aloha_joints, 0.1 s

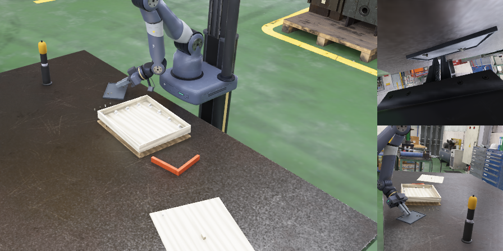R joints 0 51 137 -133 63 7, 366 -142 28, 54 -65 -54, 77 64 0, 6. Torso joints 430. Base. Camera 1512 1477 1062, -60 -60 -54, -73 68 5
[-0.007, 0.890, 2.398, -2.317, 1.092, 0.124, 0.06, 0.430, 0.000, 0.000, 0.000]

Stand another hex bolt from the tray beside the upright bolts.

[-0.052, 0.848, 2.367, -2.201, 1.061, 0.054, 0.04, 0.430, 0.000, 0.000, 0.000]
